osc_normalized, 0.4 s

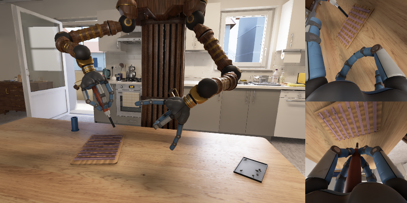R 594 -180 211, 4 40 -92, -68 68 27, 22, tips 0 -20 179, 21 1 179, 0 22 178, -21 1 178. L 638 89 144, 0 -77 -64, -100 0 1, 0, tips 0 7 162, 126 0 172, 0 -8 162, -126 0 172. Base. Camera 1362 241 408, -96 -21 -20, -22 98 1

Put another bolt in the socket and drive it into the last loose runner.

[0.138, 0.328, 0.110, 0.415, -0.005, 0.006, 0.92, 0.000, 0.000, 0.000, 0.000, 0.000, 0.000, 0.000, 0.000, 0.000, 0.000, 0.000, 0.000, 0.003, -0.039, 0.003, 0.004, -0.058, 0.058, 1.00, 0.000, 0.000, 0.000, 0.000, 0.000, 0.000, 0.000, 0.000, 0.000, 0.000, 0.000, 0.000, 0.000, 0.000, 0.000]
